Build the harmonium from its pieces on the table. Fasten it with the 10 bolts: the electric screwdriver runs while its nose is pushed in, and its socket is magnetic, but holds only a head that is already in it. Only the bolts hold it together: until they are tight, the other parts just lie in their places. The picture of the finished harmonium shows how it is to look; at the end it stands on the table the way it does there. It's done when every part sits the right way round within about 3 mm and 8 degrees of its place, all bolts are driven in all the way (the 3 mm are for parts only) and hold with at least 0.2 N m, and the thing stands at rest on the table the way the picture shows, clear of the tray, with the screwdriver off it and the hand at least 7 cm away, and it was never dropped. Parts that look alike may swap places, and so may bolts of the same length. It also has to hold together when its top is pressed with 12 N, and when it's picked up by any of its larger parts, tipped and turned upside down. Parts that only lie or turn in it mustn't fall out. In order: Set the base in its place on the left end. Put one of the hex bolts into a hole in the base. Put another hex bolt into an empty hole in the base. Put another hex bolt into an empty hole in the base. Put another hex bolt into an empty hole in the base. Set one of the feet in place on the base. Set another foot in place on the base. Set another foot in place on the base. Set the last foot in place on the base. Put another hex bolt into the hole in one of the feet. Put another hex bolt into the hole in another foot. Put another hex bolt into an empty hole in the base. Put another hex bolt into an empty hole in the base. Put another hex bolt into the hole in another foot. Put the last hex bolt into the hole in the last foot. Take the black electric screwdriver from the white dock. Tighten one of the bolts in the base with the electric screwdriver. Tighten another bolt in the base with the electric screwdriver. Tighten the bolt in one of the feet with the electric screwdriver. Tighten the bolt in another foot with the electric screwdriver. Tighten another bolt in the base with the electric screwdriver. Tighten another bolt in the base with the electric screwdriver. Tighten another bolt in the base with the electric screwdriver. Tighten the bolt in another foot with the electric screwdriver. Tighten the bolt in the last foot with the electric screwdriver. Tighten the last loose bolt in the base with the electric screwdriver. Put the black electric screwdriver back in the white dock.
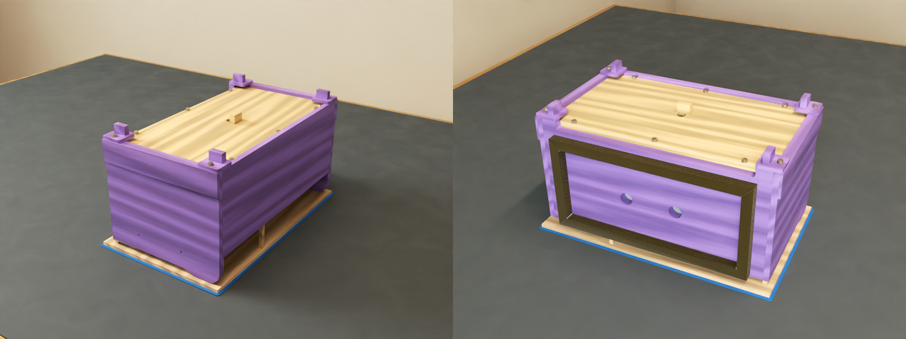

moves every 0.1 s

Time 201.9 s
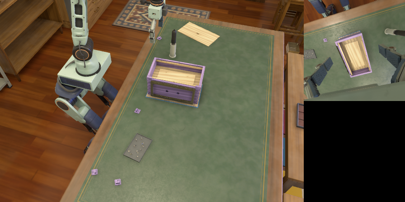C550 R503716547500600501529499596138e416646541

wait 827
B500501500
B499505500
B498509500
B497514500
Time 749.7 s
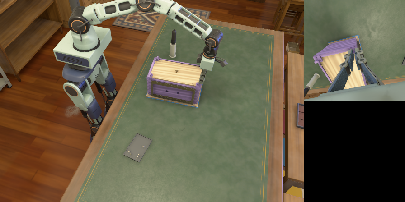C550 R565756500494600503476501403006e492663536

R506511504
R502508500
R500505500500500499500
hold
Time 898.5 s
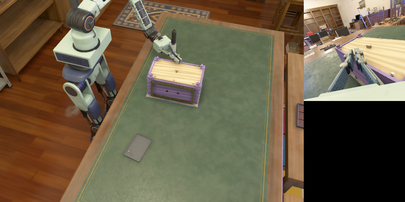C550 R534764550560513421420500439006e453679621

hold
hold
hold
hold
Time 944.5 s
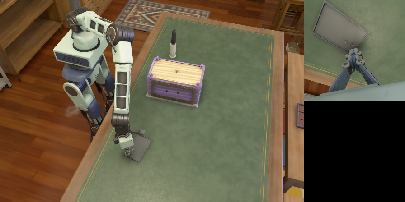C550 R467798414501600500537500407000e465668478

R499505500
R499507500
R500508500
R500508500
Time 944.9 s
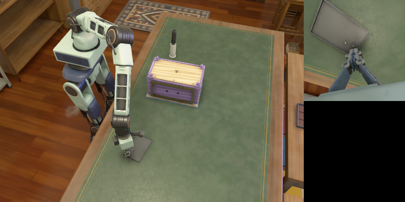C550 R466801414501600500537500407000e465670478

R501505500
R503502501
R505500502
R505500502
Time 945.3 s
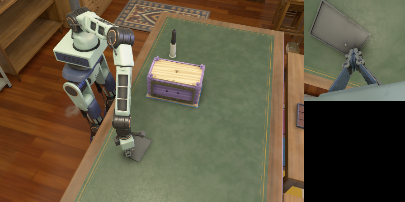C550 R468802415501600500538500407000e465671478

R504500501
R502498501
R501494500
R500491499
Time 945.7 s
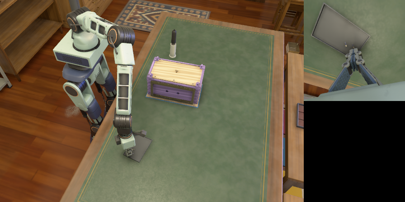C550 R469801415501600500537500407000e466670478

R499491499
R499493499
hold
hold
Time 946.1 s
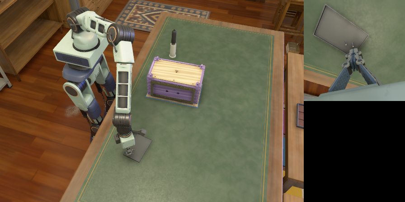C550 R468798415501600500537500407000e465668479

hold
hold
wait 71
R500499500501500497500
R500499500503500493500
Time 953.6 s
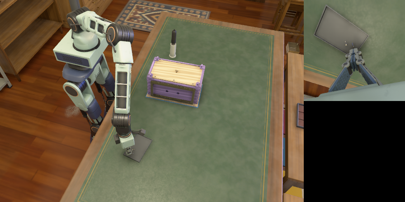C550 R468798415504600501537500407000e464668478

R500498500505500487500
R501496501508500481500
R501494501510500476500
R501493500510500472500
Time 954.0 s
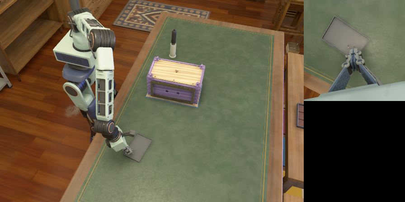C550 R469796415533593513537500407000e448666468

R501493499511500471500
R501493499511500470514
R501495499511500470500
R501497498511500471500
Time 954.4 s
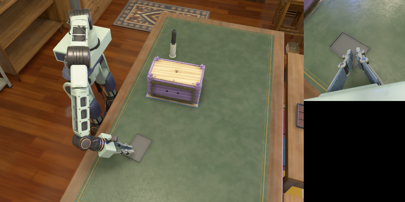C550 R469794415565572525537499407014e424679456

R501502498511500473500
R501506499509500476500
R501509500506501482500
R500511501504501489500
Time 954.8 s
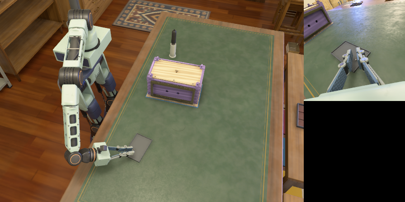C550 R469796414585540533537499407014e410705454

R500511501502500494500
R500509500
R500505499
R500502500
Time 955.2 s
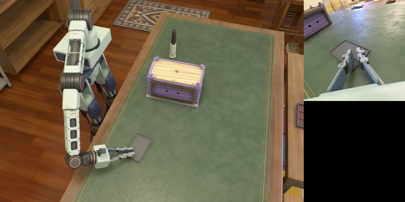C550 R469799414586537534537498407014e408715456

hold
hold
hold
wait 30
R500501500
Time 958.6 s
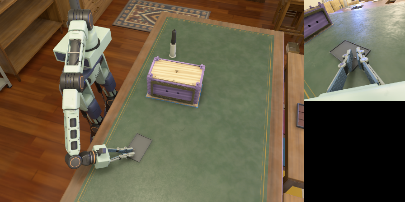C550 R469799414586537534537498407014e408715456

R499504501
R498507502500499500500
R498509502
R500508502
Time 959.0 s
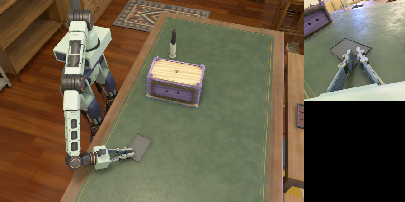C550 R468802415586537535538499408014e408719457

R500505501
R500503500
hold
hold
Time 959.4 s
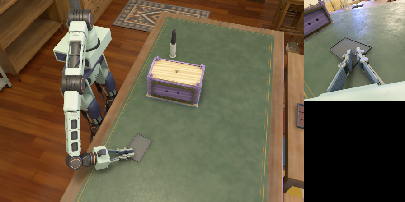C550 R468803415586536535538498408014e408721458

hold
hold
hold
hold
R500502500500500501500
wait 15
R500502500500500500493
R500502500500500500493
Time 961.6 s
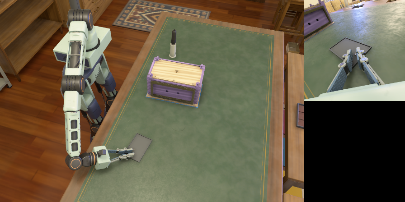C550 R468803415586536535538499408010e408721458

R500502500500500501493
R500500500
R500502500
hold
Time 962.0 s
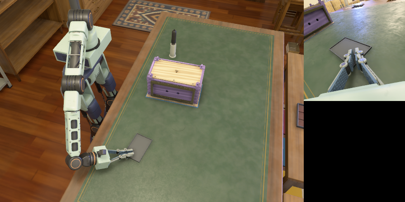C550 R468803415586537535538499408007e408721458

hold
hold
hold
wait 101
R500499500
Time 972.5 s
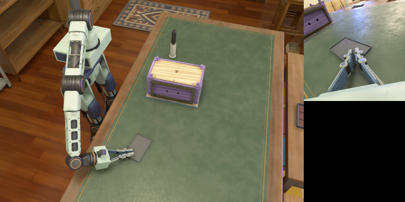C550 R468803415586537535538499408007e408721458

R500495501499499500500
R501487502497497499500
R503478504494495498500
R506468507489490497500
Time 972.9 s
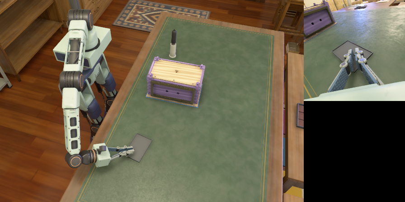C550 R469797416585537537542494409007e409713456

R508461511485485495500e514455493
R511459514481481493500
R514462518480479492500
R517466521480477492500
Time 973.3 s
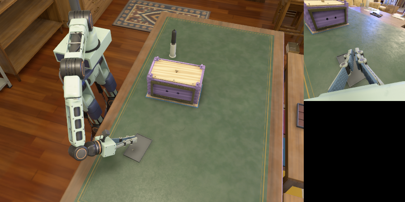C550 R474779424577542549563463432007e415692454

R520472523481476492500
R522476523482476492500
R522479524482476491500
R521482525483476491500
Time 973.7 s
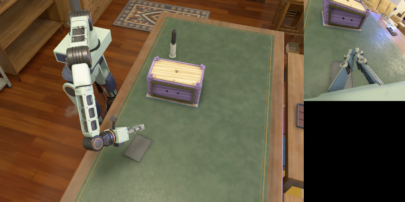C550 R483768435563549561574440472007e424679456

R521484524484476491500
R522487524484475490500
R522489525485475490500
R522489526486475490500
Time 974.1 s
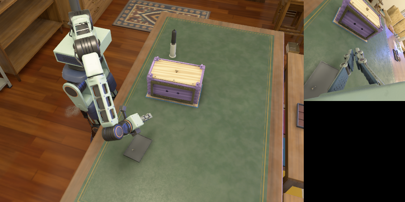C550 R493763446546556569567427515007e434671461

R522489526487475489500
R522490524488475488500
R523491523488475488500
R523492524488474488500
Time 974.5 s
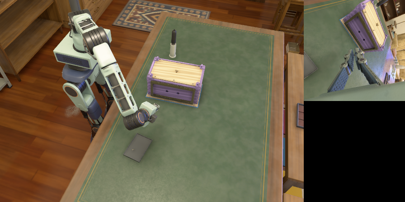C550 R502759457529563572539424551007e443665466

R521494525489474489500
R521494525490474488500e522488515
R520494525490474488500
R521495525491474488500
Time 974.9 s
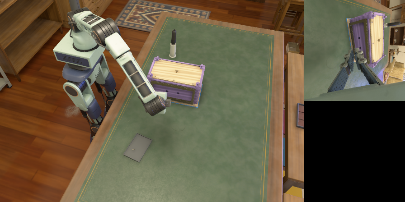C550 R511756468512571570500430571007e452660473

R522496524492474488500
R521495523492473488500
R520495523492473488500
R520496524493474488500
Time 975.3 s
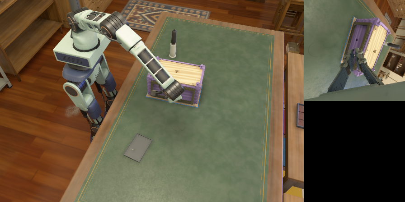C550 R520755478499578563458443570007e460658479

R520498524494474488500
R521498524495474488500
R521497524495473488500
R521497524495473488500
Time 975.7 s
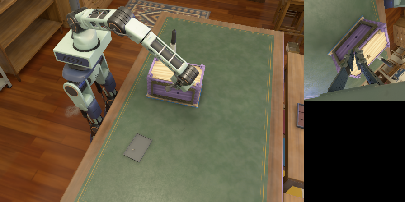C550 R529754488489584553423459549007e467657486

R521496525495473489500
R521497524495472489500
R522497523496472489500
R522497524496472489500
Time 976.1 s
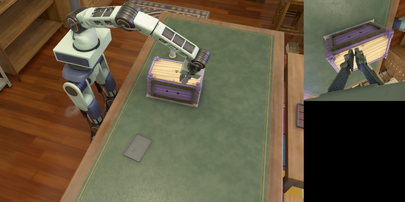C550 R539752499483589541404476513007e474656495

R522497525496472489500
R523498525496472489500
R524500526497472490500
R524501526497472491500
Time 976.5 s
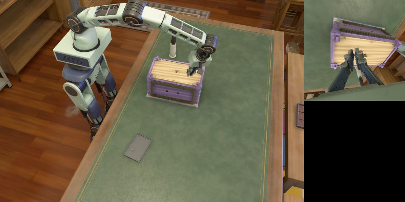C550 R549752508482594530403489476007e480658503

R523501525497472491500
R522501526496472491500
R523501527496472491500
R524501528497471491500
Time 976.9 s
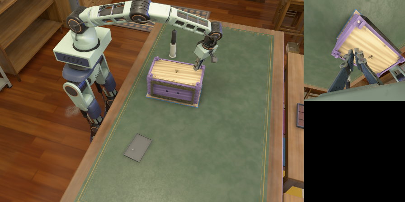C550 R561752521485598516426500433007e486660513

R525502526497471492500
R525504525496472492500
R524505525496472492500
R521507521497476493500
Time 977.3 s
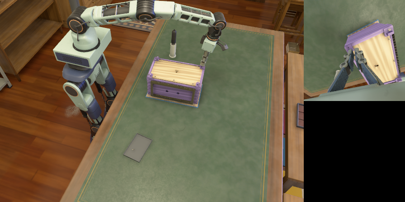C550 R572754533491599506461502408007e491666524

R517509515497482495500
R511511510498489497500
R505511505499495498500
R502508500
